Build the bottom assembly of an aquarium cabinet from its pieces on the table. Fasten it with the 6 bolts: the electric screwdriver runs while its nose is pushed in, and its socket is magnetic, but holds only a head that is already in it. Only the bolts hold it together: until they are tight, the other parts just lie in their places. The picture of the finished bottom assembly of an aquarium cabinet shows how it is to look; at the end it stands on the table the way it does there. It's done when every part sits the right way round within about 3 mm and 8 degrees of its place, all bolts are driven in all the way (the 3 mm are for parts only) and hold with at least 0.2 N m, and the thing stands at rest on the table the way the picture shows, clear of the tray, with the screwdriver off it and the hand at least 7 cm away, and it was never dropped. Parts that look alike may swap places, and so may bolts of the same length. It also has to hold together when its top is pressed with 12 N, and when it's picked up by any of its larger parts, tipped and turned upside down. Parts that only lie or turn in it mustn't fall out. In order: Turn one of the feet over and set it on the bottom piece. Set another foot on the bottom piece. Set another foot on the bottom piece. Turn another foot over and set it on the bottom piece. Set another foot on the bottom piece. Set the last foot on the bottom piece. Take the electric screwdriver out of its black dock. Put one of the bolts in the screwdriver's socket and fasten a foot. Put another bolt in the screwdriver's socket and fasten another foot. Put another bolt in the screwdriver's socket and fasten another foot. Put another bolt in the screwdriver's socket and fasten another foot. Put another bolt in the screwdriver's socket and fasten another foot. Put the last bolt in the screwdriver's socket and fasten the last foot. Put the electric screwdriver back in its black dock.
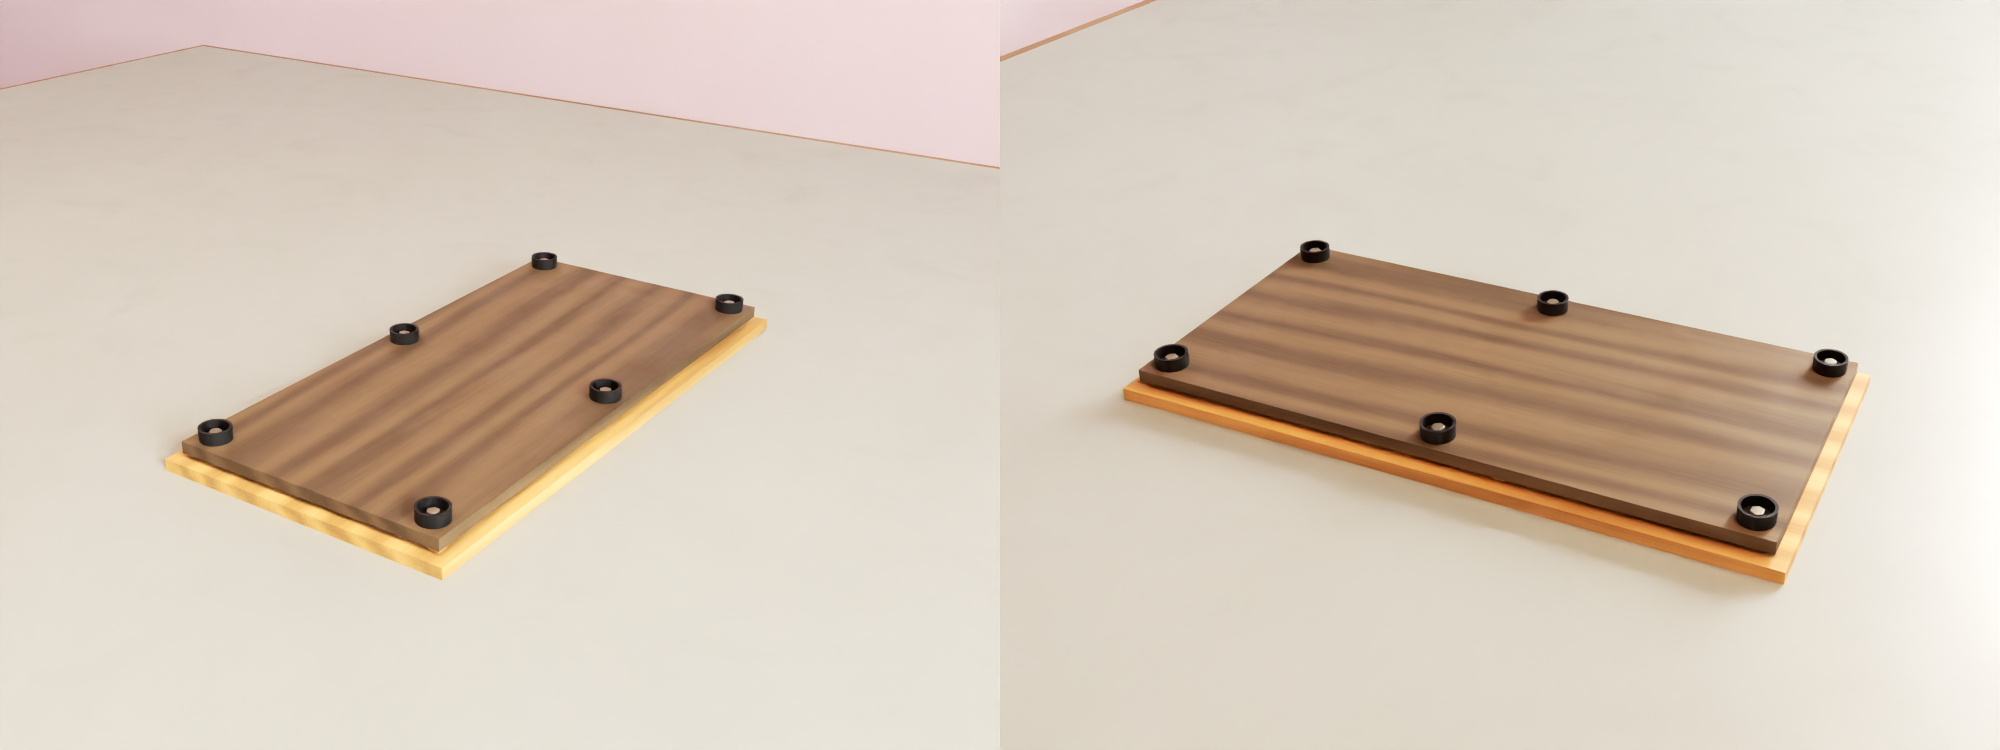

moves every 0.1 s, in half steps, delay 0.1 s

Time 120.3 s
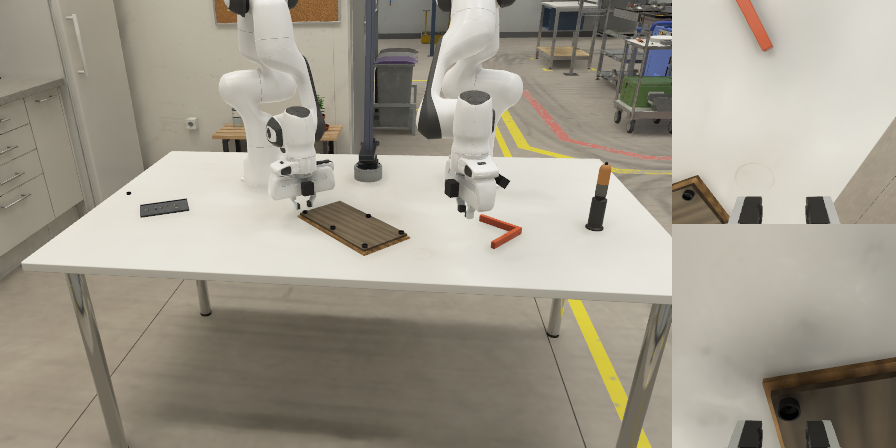C525 R469662627500600500591500542027e444514675 L576641561500600499526499403027e593516650

R405482459500532500500
R397494460500534502500
R394496465500536502500
R393496469500534500500
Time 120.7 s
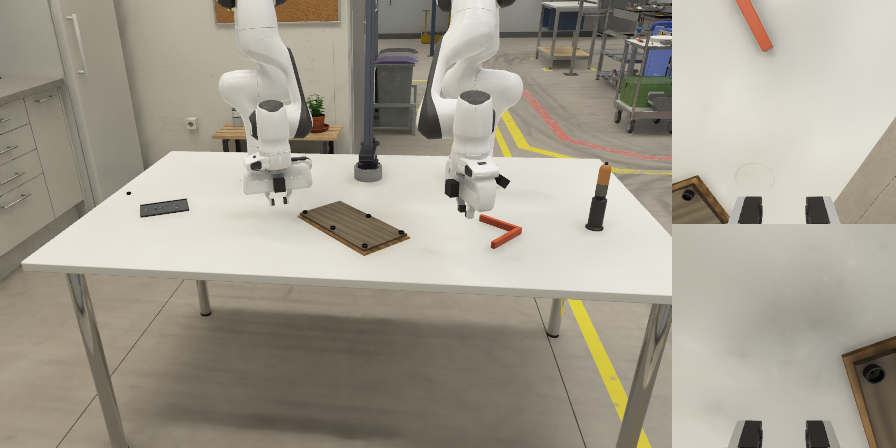C525 R451656619500600500598500522027e437512678 L576641561500600499526499403027e593516650

R390496476500534500500
R389498482500534502500
R388498488500534502500
R387498497500534502500
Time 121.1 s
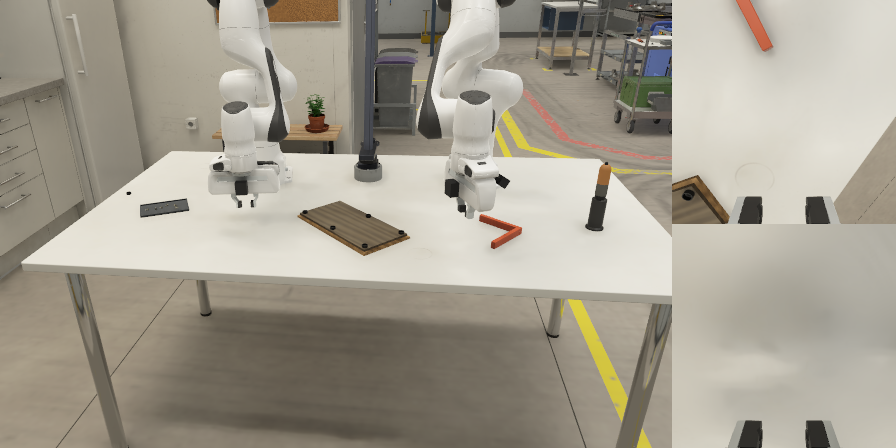C525 R427656613501600500600499497027e430512677 L576641561500600499526499403027e593516650

R389498504500532500500
R390500510500532500500
R391500518500532502500
R393500524500532502500
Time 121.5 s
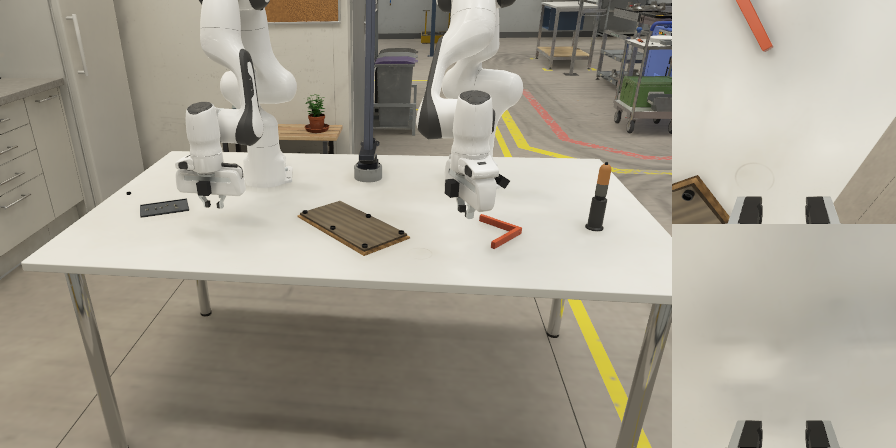C525 R404655614501600500596499473027e424513676 L576641561500600499526499403027e593516650

R393500528498532502500
R394500534500532502500
R398500541500532500500
R401502547500530500500
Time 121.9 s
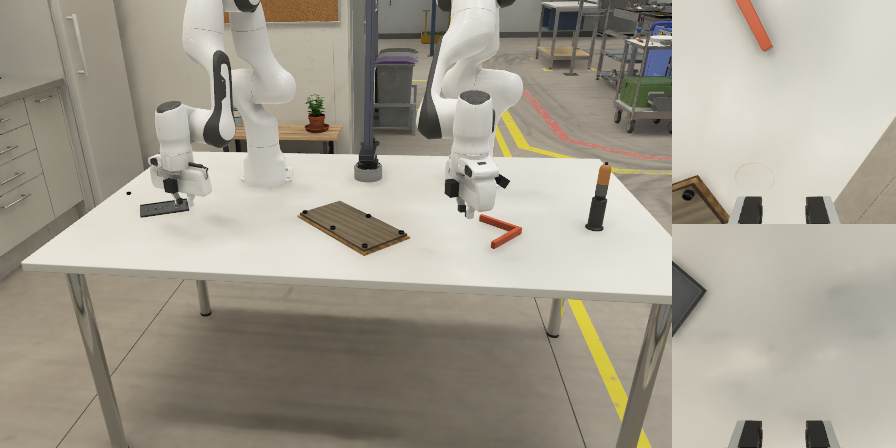C525 R381655620500600500587500451027e418513676 L576641561500600499526499403027e593516650

R404504554500530502500
R408506562500530502500
R409506568500530502500
R416506573500530500500
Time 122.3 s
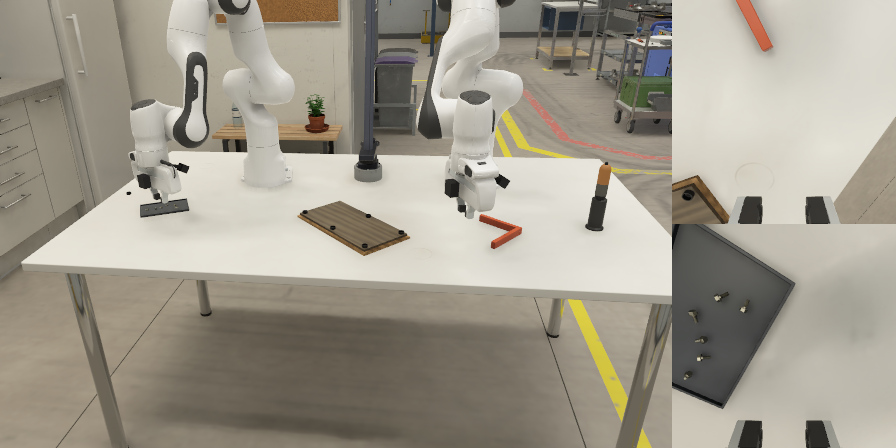C525 R361656631501600500574500433027e411515677 L576641561500600499526499403027e593516650

R421508576500530500500
R423510579500530502500
R428510583500528502500
R431510586500528500500
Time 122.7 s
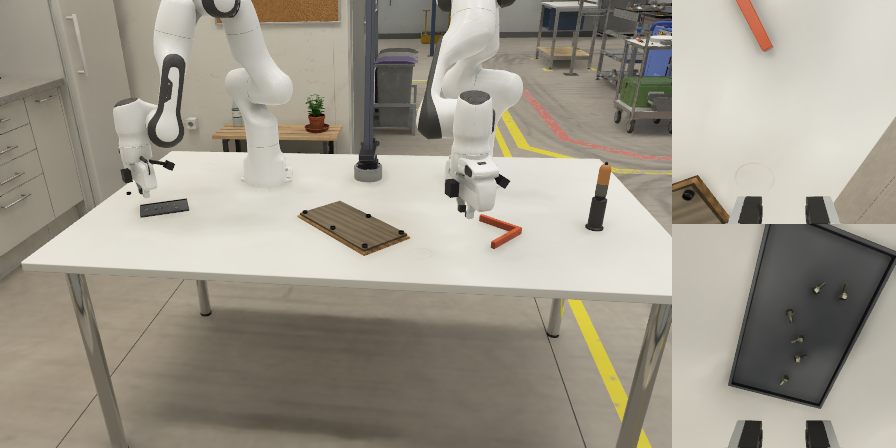C525 R343658647501600500557499418027e404516679 L576641561500600499526499403027e593516650

R431510588500528500500
R433510590502528502500
R435510589502528502500
R442510584500526500500
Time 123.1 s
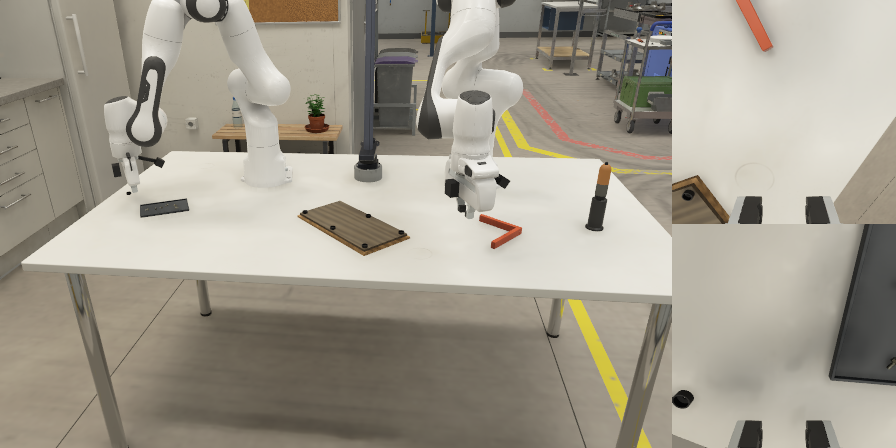C525 R329660666501600500539500408027e396519681 L576641561500600499526499403027e593516650

R451510574500522500500
R465506553500516502500
R480504532500510502500
R491502516500506500500
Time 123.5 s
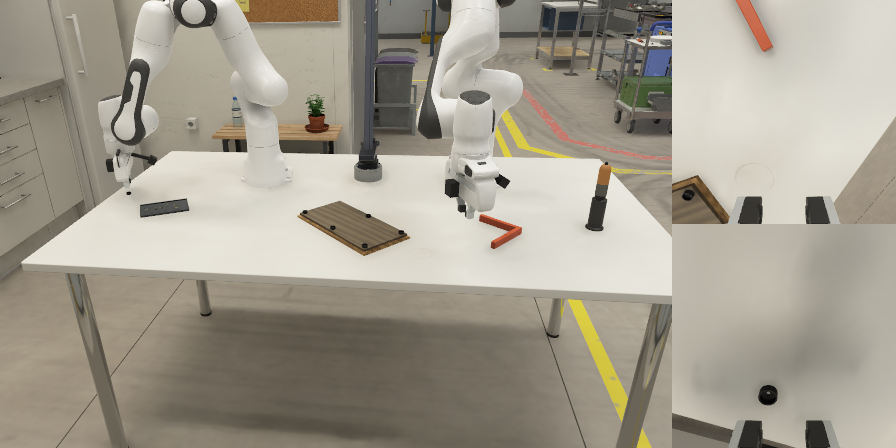C525 R318662681501600500524500403027e389522684 L576641561500600499526499403027e593516650

hold
hold
hold
hold
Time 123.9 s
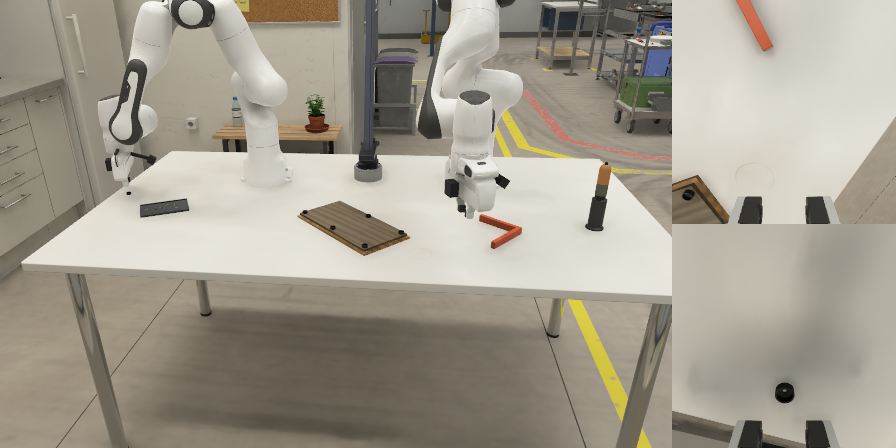C525 R317662683501600500521500402027e388523684 L576641561500600499526499403027e593516650

R500500500
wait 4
R500506500
R500514498
R500524500
R498532500
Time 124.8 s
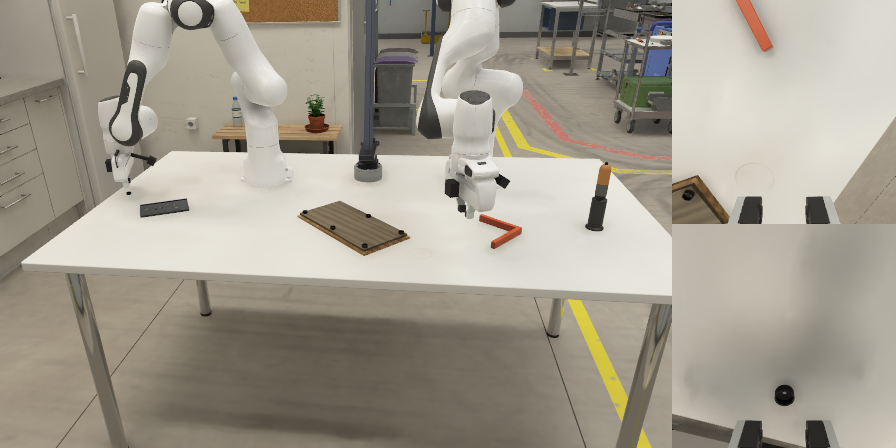C525 R317663683501600500521500402027e387523684 L576641561500600499526499403027e593516650

R498530500
R500520498
R500510500500500502500
R500508500
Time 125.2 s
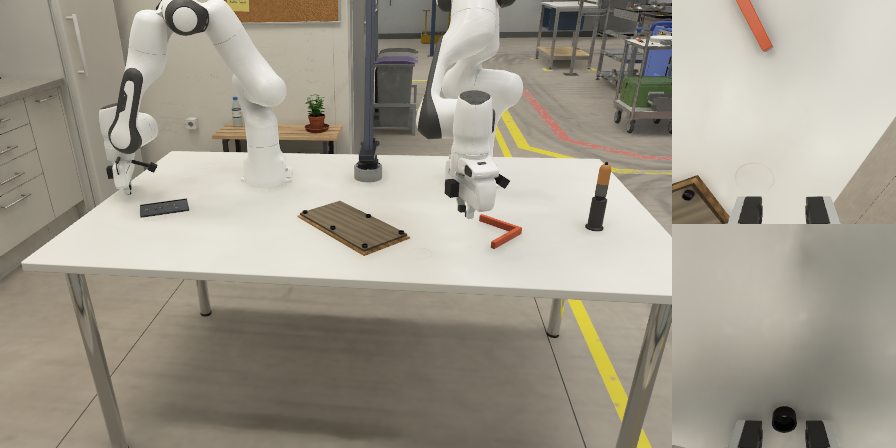C525 R317669683501600500521500402027e383527682 L576641561500600499526499403027e593516650

R502506500
hold
R500502500
R500502502500500500490
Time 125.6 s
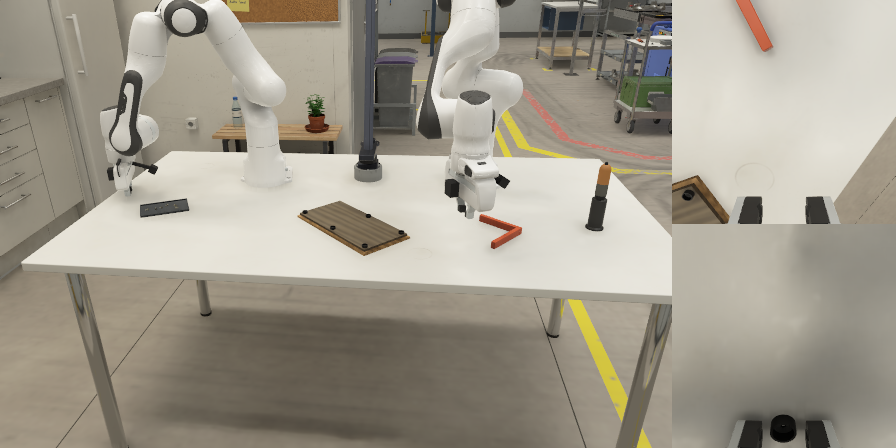C525 R317670683500600500521500402027e382528682 L576641561500600499526499403027e593516650

hold
hold
hold
R498500500500500500494
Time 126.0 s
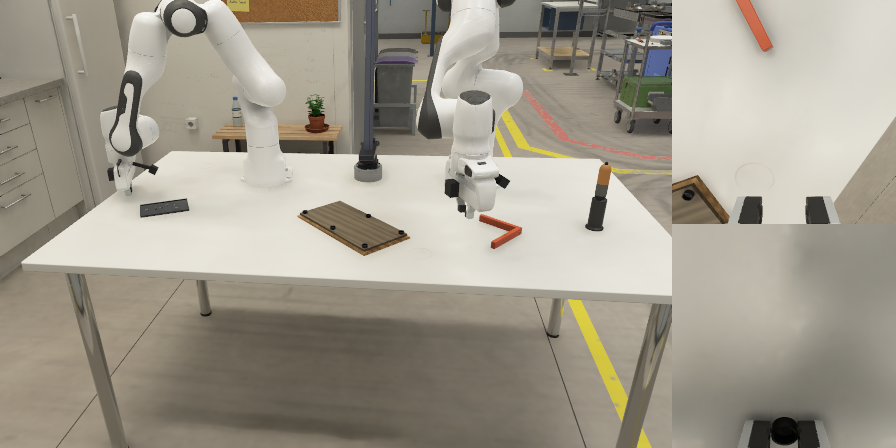C525 R317671683500600500521500402017e382528682 L576641561500600499526499403027e593516650

hold
R500500500500500500494
hold
R500500500500500500494
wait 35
R500498498 L502500498500500500540
R502484498 L509492492500500500540
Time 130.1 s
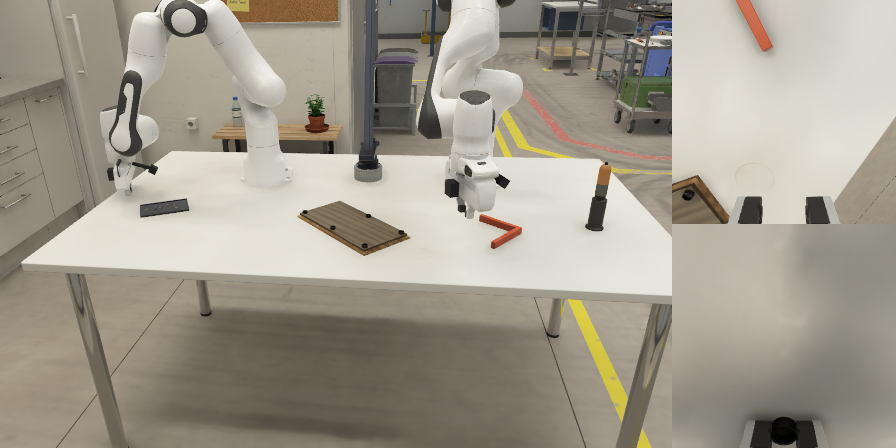C525 R317671683500600500521500402015e382528682 L576641561500600499526499403027e593516650

R503468495500498500500 L521482484498498500540
R516452475500492500500 L541466470496496503540
R533448449500484500500 L558454461497494505540
R549460426500478500500 L571446454497492507540
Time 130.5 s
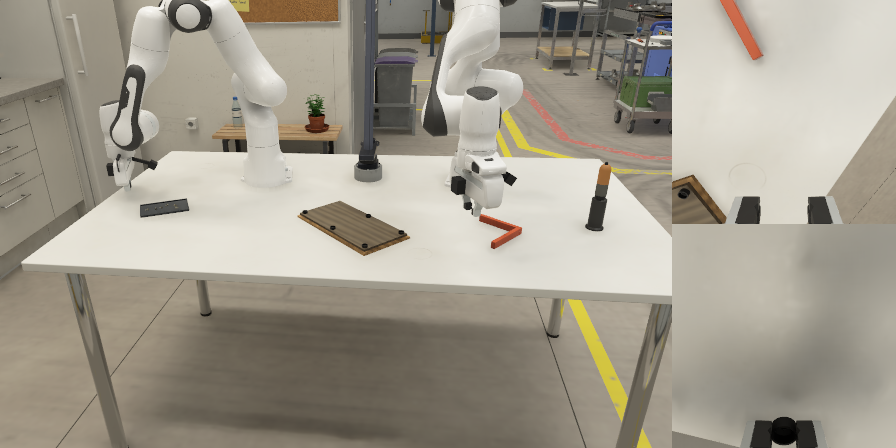C525 R318665681500600500524500403015e387524683 L581638558499600498527498404037e595515650

R560480416502474498500 L575444454495492507528
R564492409502472498500 L579446455495492505500
R564492409500472500500 L579448457495492505500
R567492412498472500500 L584450460495490507500
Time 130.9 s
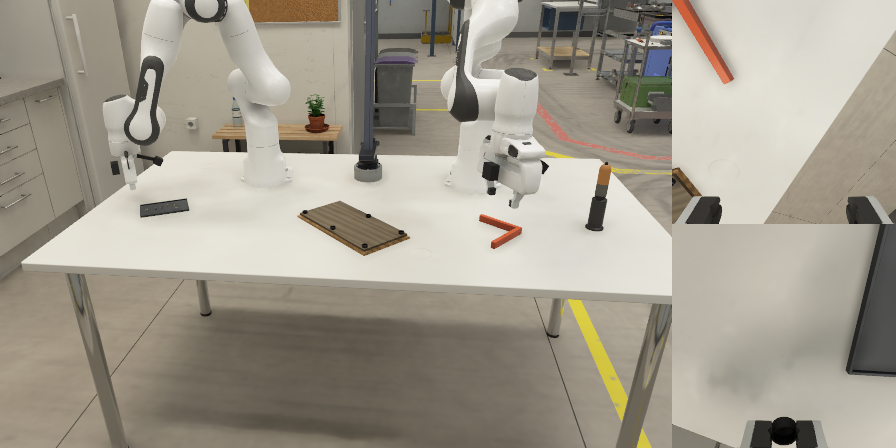C525 R330659664500600501541500409015e397518681 L596626548495600495532497405079e601514651

R567492412498472500500 L587452463495490507500
R570494416500470498500 L592458469495490507500
R572492415500470498500 L595464474493490507500
R577492421500470500500 L601472485493490507500
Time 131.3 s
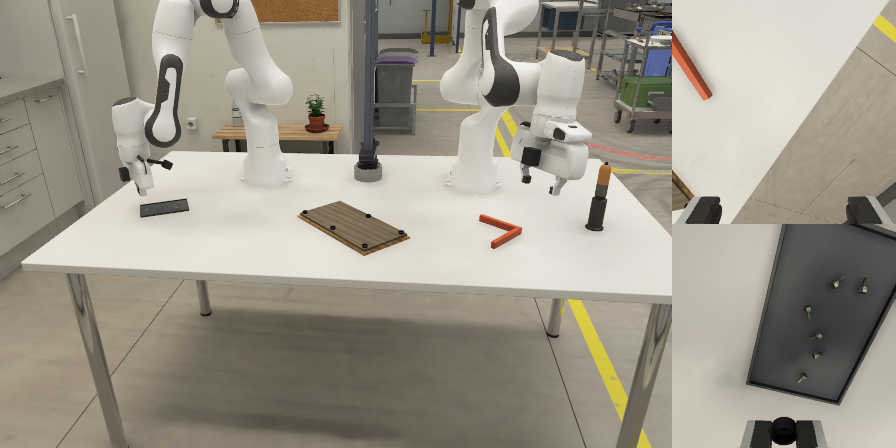C525 R344657646500600500559500419015e405516679 L615616540490599491539496408079e606514651

R582494426500470500500 L601480497493490507500
R587494431500470500500 L604488511495490507500
R590494438500470498500 L604492521496490509500
R595496444498470498500 L600494532494490509500
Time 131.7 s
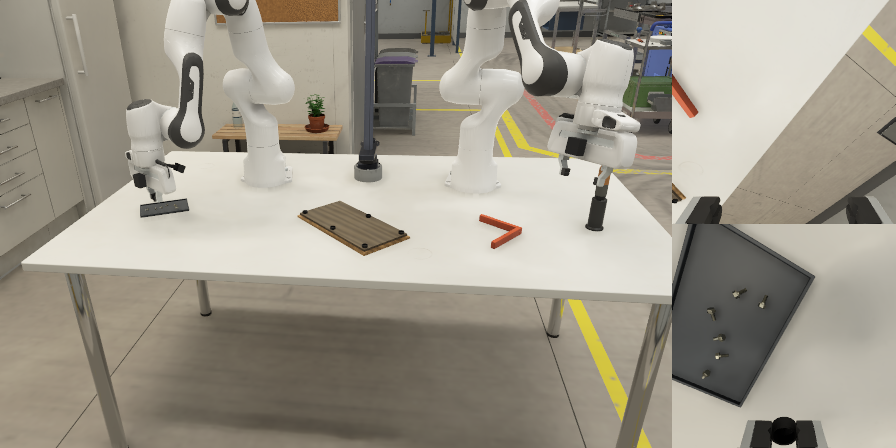C525 R361656630500600501575501434015e412515677 L637611539485598486545494411079e611514650

R598496449498470498500 L595496541494490509500
R601498455500470500500 L591498550495490507500
R603500461500470500500 L588500559498490509500
R604500466500470498500 L580500569496490509500
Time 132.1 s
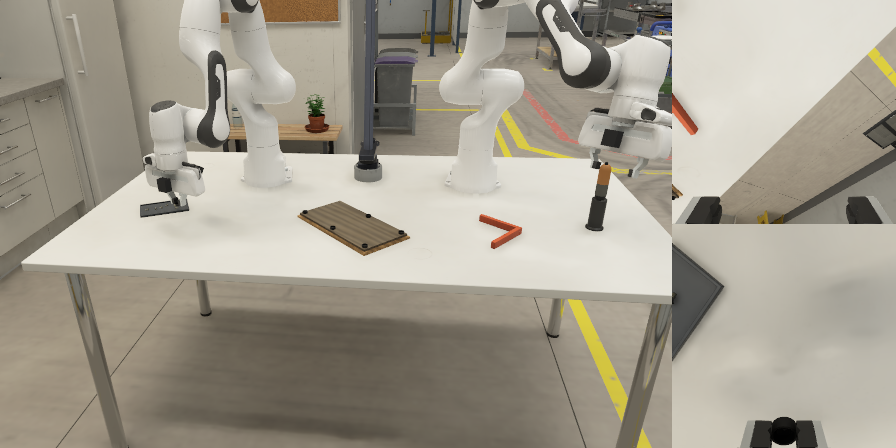C525 R382655619500600500588500452015e418513676 L657610548480596481552494415079e616512653

R604498470500470498500 L573498576496490509500
R607500476500468500500 L562498582496492509500
R611502483500466500500 L557498587498492509500
R610500492500468498500 L548496593498490509500
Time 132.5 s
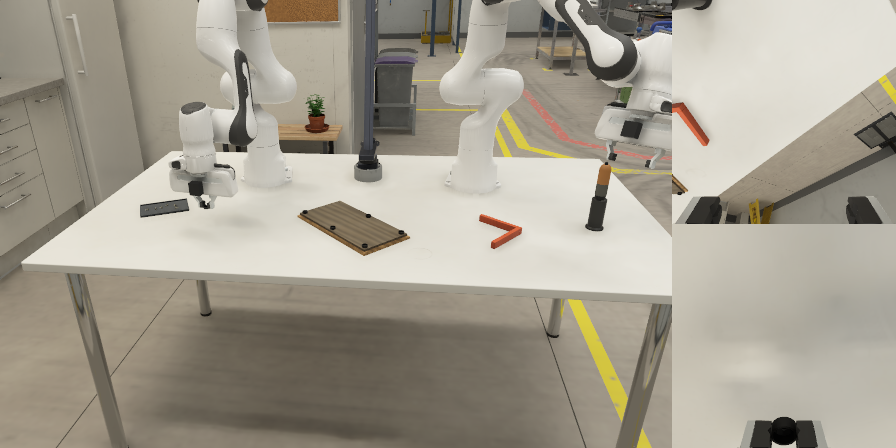C525 R405655612500600500596501474015e424513676 L673610563475594476558495419079e621510661

R608500498500468498500 L538498597498490509500
R609500508500468498500 L529496600498492509500
R610502514500468500500 L523494603498492509500e509492584
R608504521500468500500 L521492604498492509500
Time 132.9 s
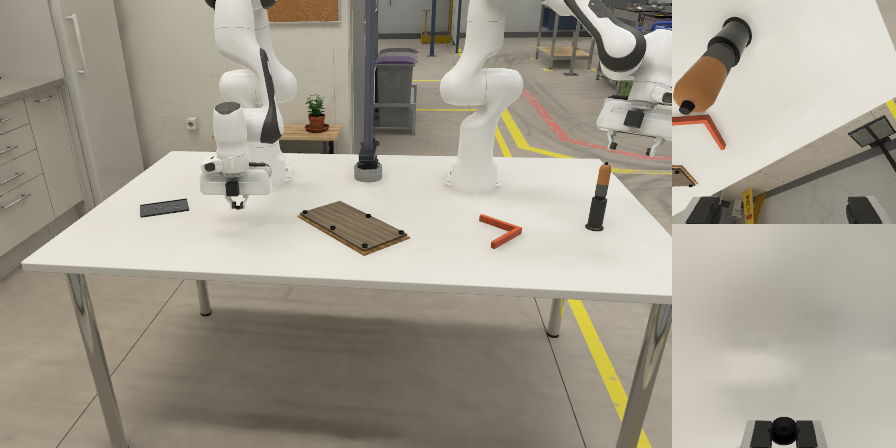C525 R428655612500600500600500497015e430512677 L681610584471591472563496423079e623507675

R607508529500466498500 L517498601498492511500
R604508535500466498500 L504520577500494508500
R603508542500466500500 L492544546501496506500
R600510546502466500500 L486546515
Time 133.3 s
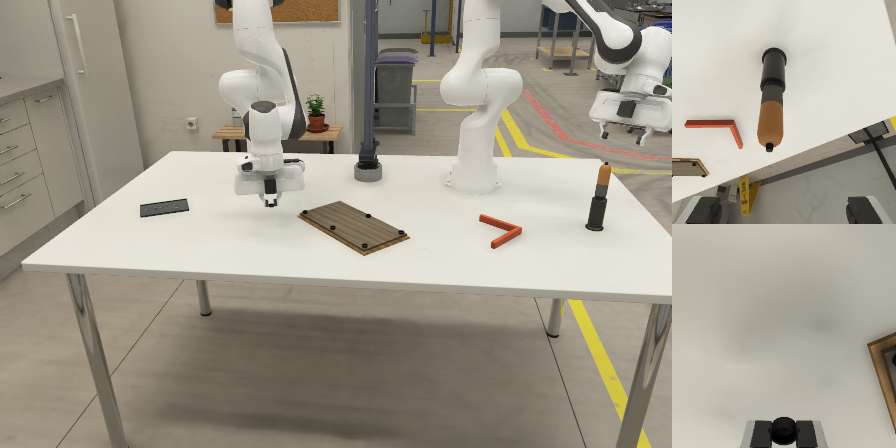C525 R451656618500600500598500522015e437512678 L685610604467589467568498427079e624507691

R597510551502466498500 L492532500
R594510556500466498500 L495514495
R592512558500466498500 L498506498
R589514561500466500500
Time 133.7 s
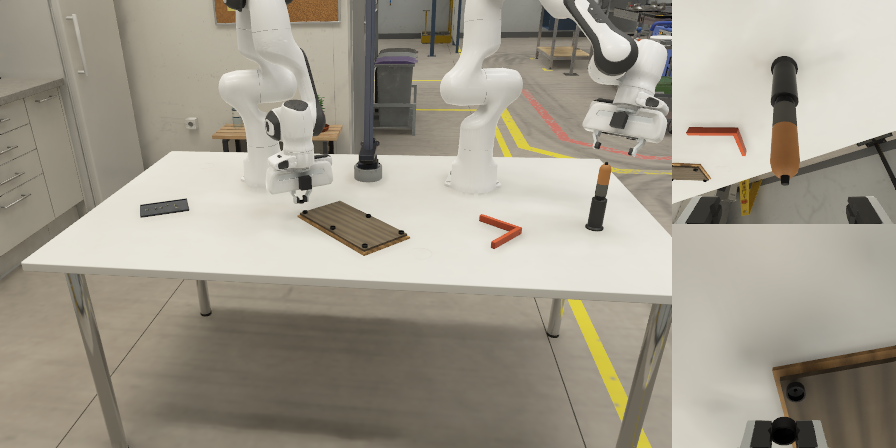C525 R472658628500600500589500546015e443512679 L683617606466588468568500427079e625507688

R587514563502466500500 L500500500500500500500
R578510561502468498500 L500500500
R567510553502472498500
R548508538500482498500
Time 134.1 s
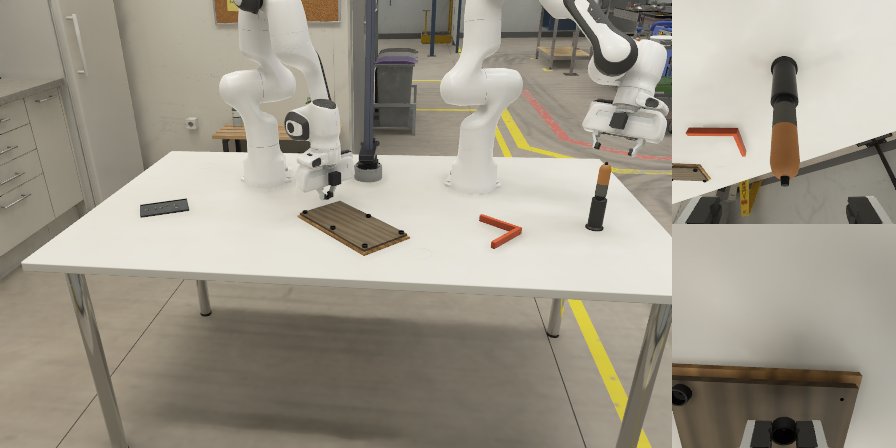C525 R490661641499600500575500566015e450513679 L683617606466588468568500427079e625507688

R531506523500488500500
R514502510
hold
hold
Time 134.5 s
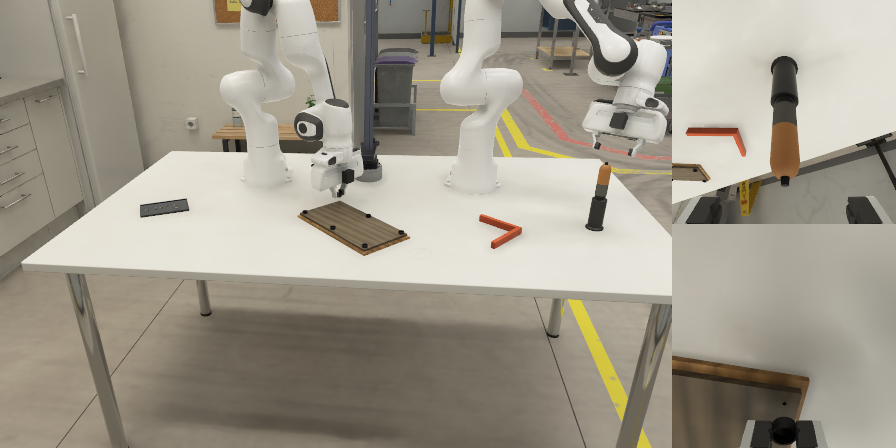C525 R497662647499600500568500573015e454514679 L683617606466588468568500427079e625507688

hold
R500500500
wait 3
L500500500500500500476
R500506500 L497508496
R500514498 L492518491
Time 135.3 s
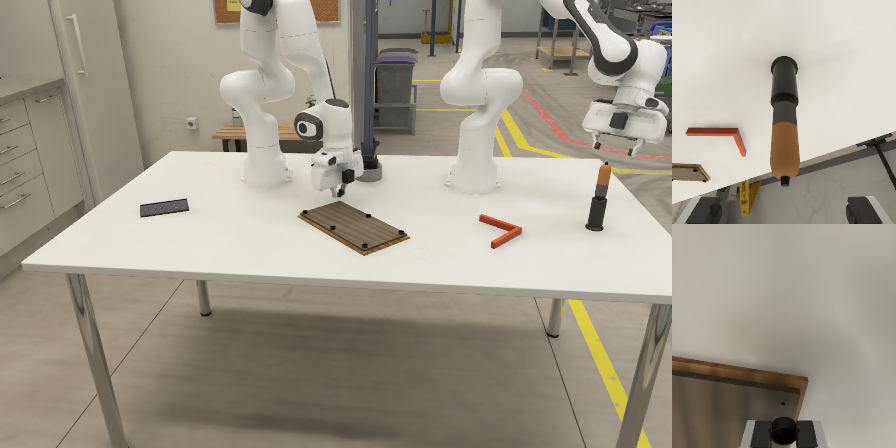C525 R497662647500600500568500573015e454514679 L683617605466588468568500427079e625507688

R500518498 L483532485
R500516500 L480544481
R500512500 L478550480
R500508500 L480548481
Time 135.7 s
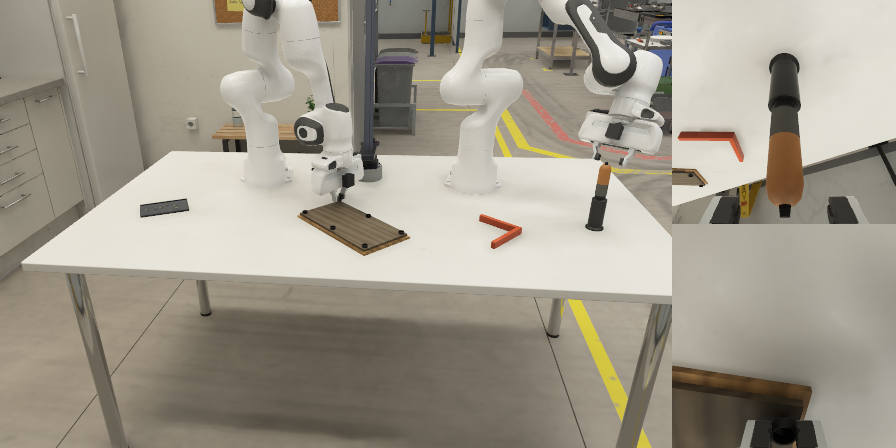C525 R497665647500600500568500573015e456516676 L679625602466589468568500427055e625507681

R500504500 L485536486
R500502500 L490524492
R502502500 L495512495
L497508496
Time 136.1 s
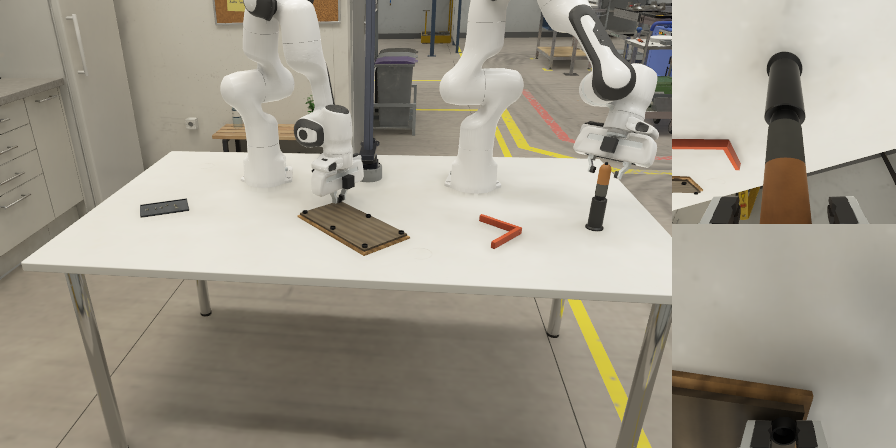C525 R497666647500600500568500573015e457517675 L676632600466588468568500427055e625508672

R500502500 L498506498
L498504498
hold
L500502500
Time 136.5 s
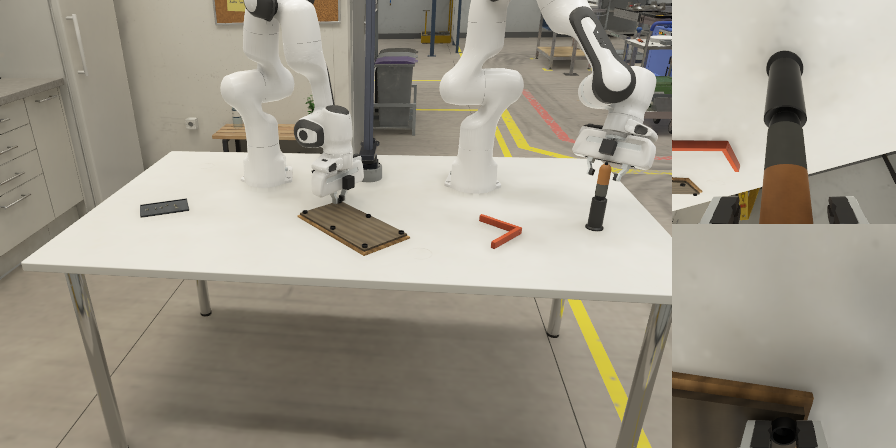C525 R497667647500600500568500573015e458518675 L676633599466588468568500427055e625508670

L500502500500500500460
L500500500500500500460
L500500500500500500460
L500500500500500500460
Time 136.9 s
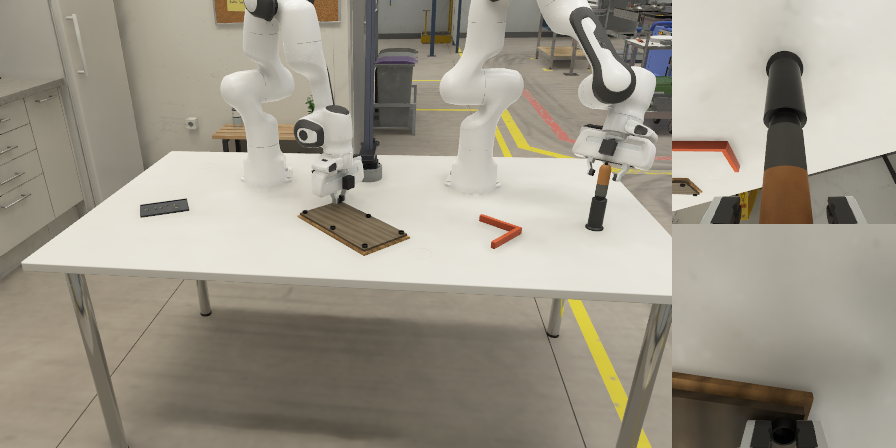C525 R497667647500600500568500573015e458518675 L676633599466588468568500427047e625509669

L500500500500500500460
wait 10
R500500500500500500515
R500500500500500500512
hold
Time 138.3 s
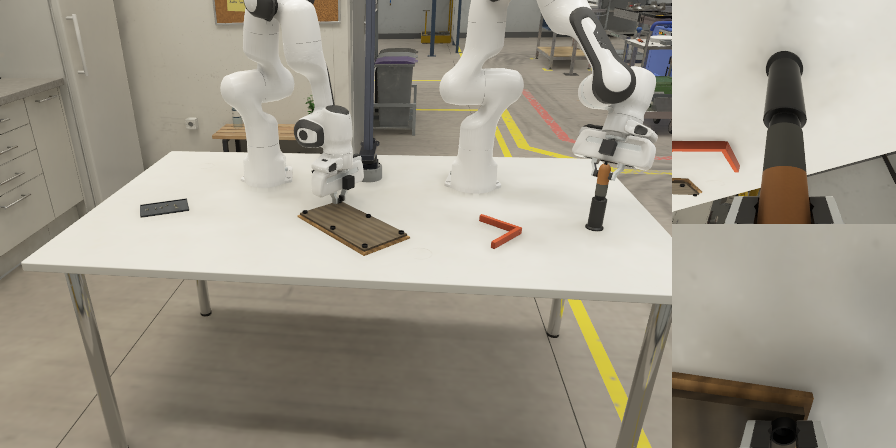C525 R497667647500600500568500573015e458518675 L676633599466589468568500427030e625509669

hold
hold
R500488500
R498470498500502500503
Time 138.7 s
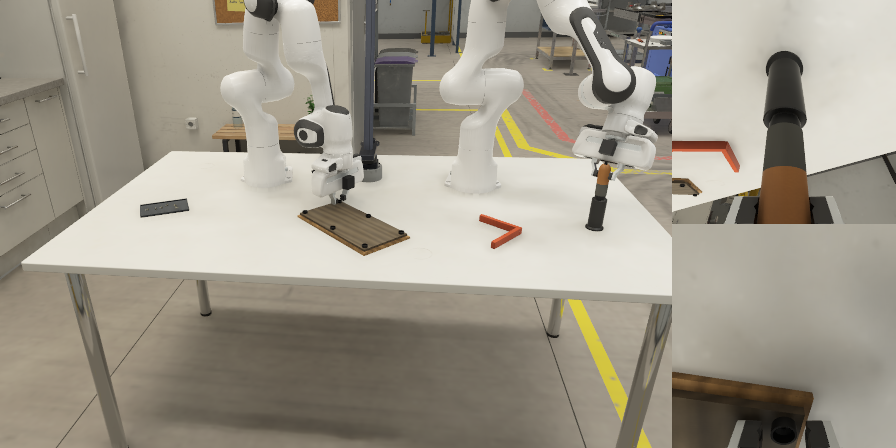C525 R497667647500600500568500573027e458518675 L676633599466589468568500427030e625509669

R481452483500508498500
R455444466502518498500
R433454447504526497500
R422472439506532499500
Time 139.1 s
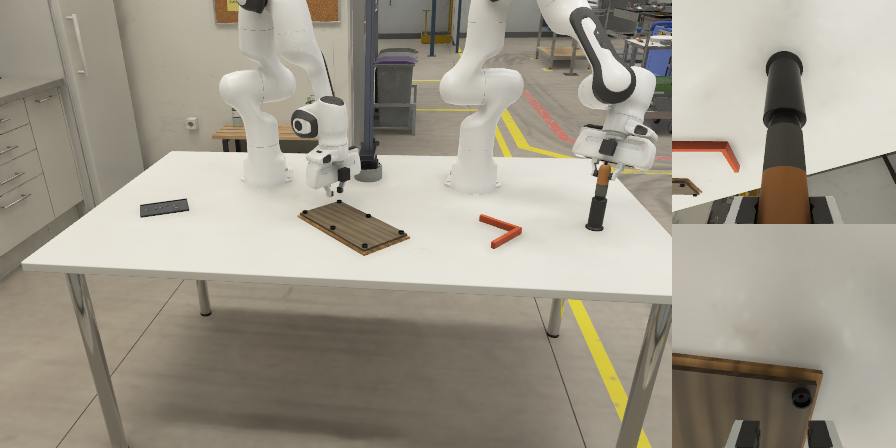C525 R493658643501600500573499569030e449512682 L676633599466589468568500427030e625509669

R413486435506534499500
R411488437506536497500
R406490442504536497500
R403490449504536499500
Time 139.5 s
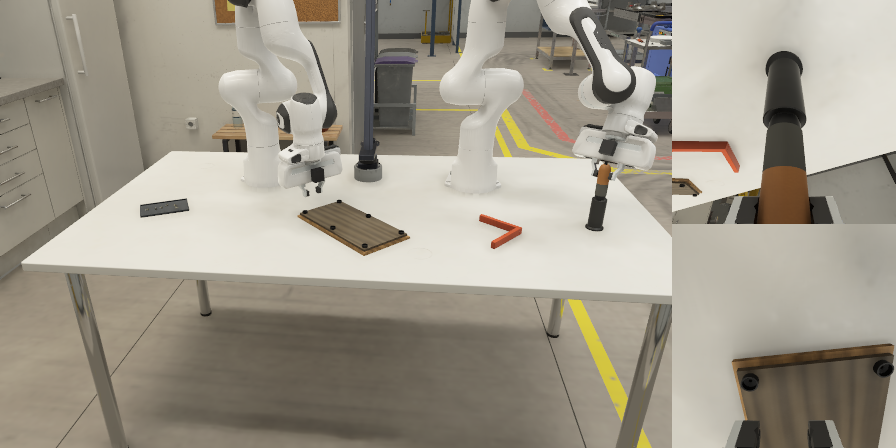C525 R475654630504600504587495549030e442510685 L676633599466589468568499427030e625509669

R398492456506536499500
R395492463506536499500
R394494467504534499500
R393496473504534499500
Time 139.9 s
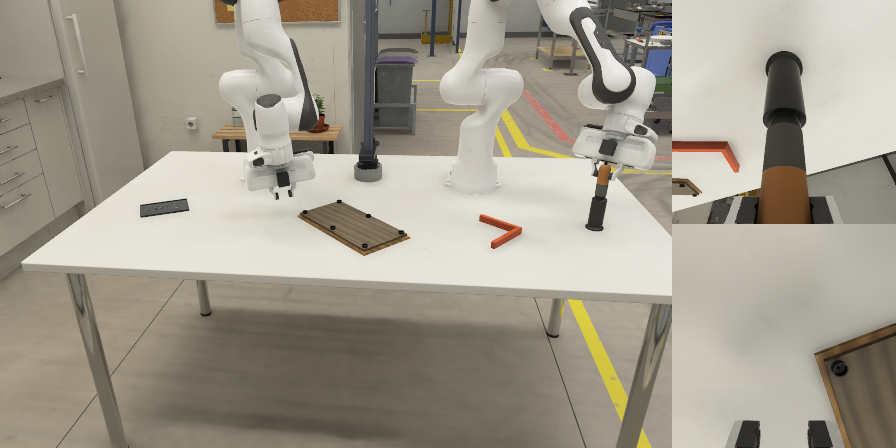C525 R451652620508600506597491522030e435510684 L676633599466589468568499427030e625509669

R391500482506534499500
R390498486506534501500
R391496494506534501500
R391496502508534501500
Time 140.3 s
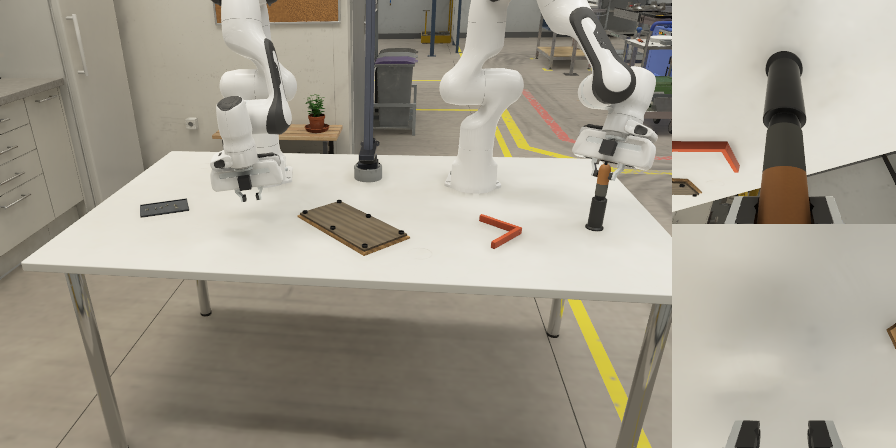C525 R431651616510599508599490500030e431510683 L676633599466589468568499427030e625509669

R390496510508534501500
R391494518506534501500
R395494526506534501500
R396496532508532501500
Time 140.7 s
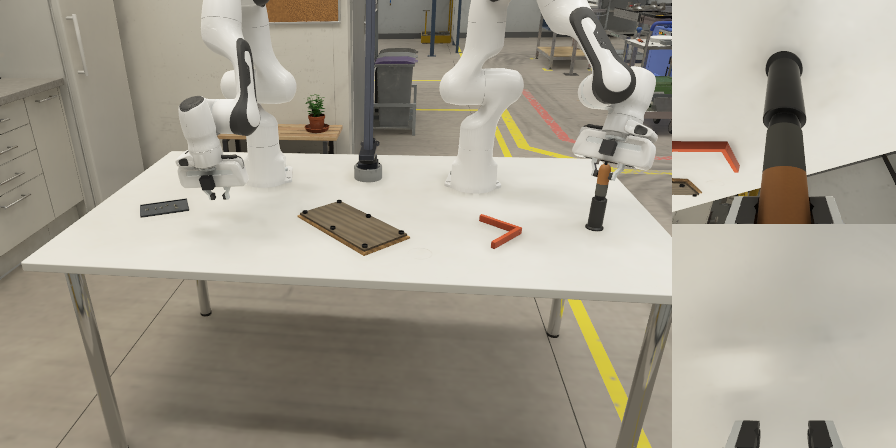C525 R408650618513599510596490474030e425510683 L676633599466589468568499427030e625509669

R397498539508532501500
R401496545508532501500
R404494551508532501500
R404492552509532502500
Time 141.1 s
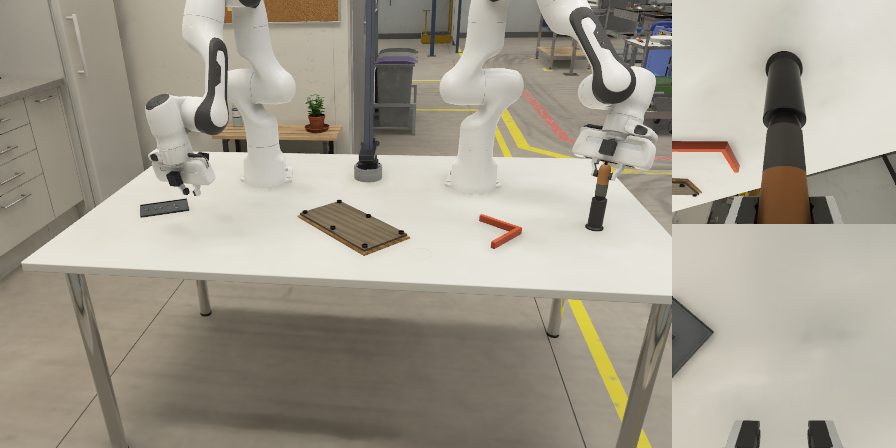C525 R386649626516598513587492452030e419510684 L676633599466589468568499427030e625509669

R407494556509532502500
R409496560511532502500
R419496556508528501500
R430496550508524501500
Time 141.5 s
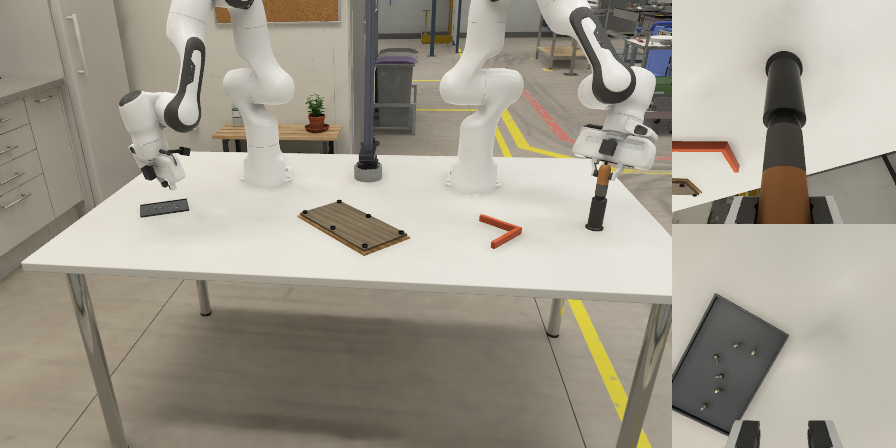C525 R366648638519597515573496432030e414511686 L676633599466589468568499427030e625509669

R448498536506518501500
R466498523504512501500
R484498511
hold
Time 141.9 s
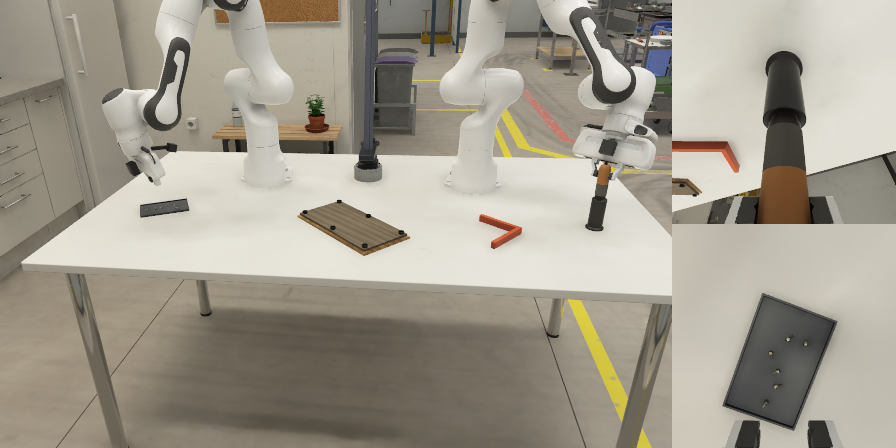C525 R355647646521597516563499422030e410512686 L676633599466589468568499427030e625509669

hold
hold
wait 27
R500500500500498500484
R498498498498492500500
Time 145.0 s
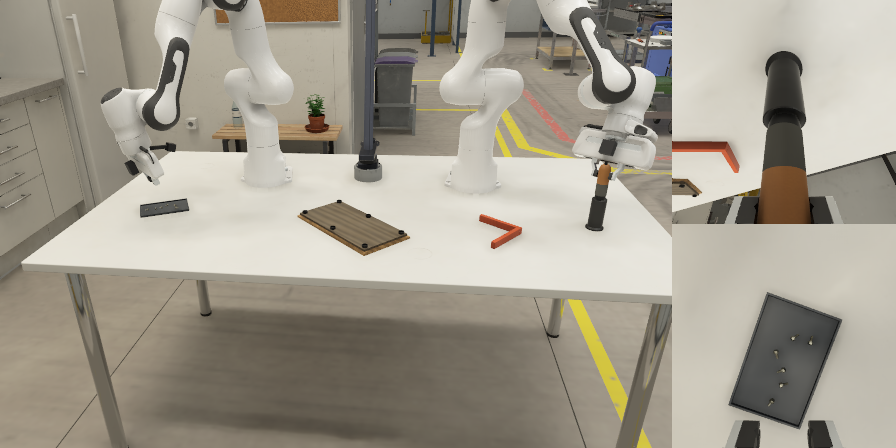C525 R354647647520597516562500422030e410512686 L676633599467589468568499427030e625509669

R496494499496484499500
R496490499493474497500
R496488499491468498500
R496488499491466498500
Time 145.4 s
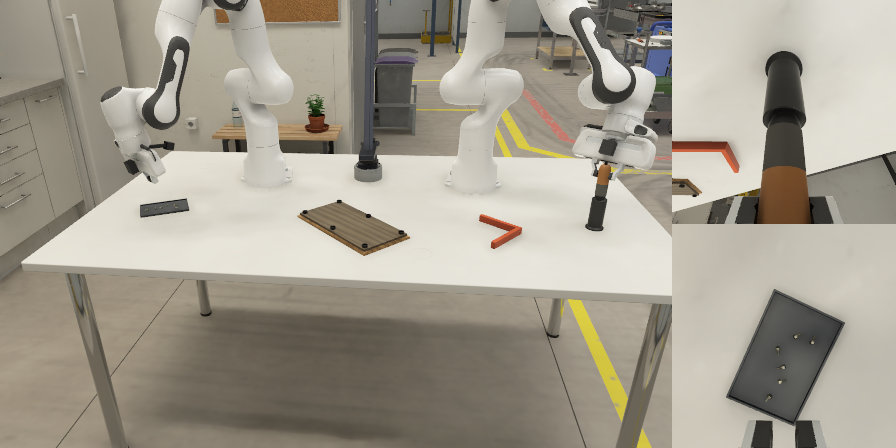C525 R353646647519597516571497430014e410512687 L676633599467589468568499427030e625509669

R494490499491464498500
R494490499491462498500
R494490499492462499500
R494490499492464499500
